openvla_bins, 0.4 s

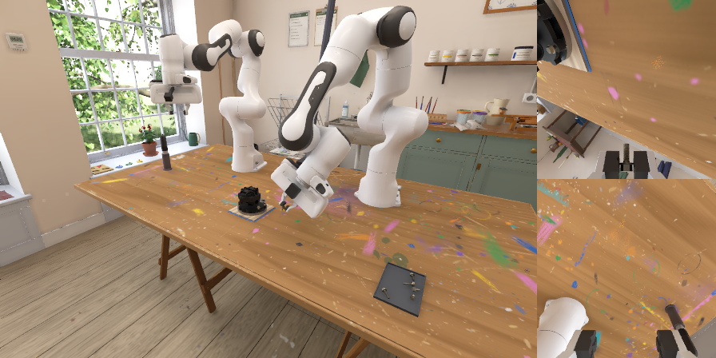R -376 -280 1078, 0 93 37, -100 0 -2, 47. L 56 85 840, -59 76 28, 66 65 -37, 11. Camera 1252, 0 -93 -37

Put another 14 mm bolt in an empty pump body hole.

128 128 128 128 128 128 149 112 105 173 88 198 150 0
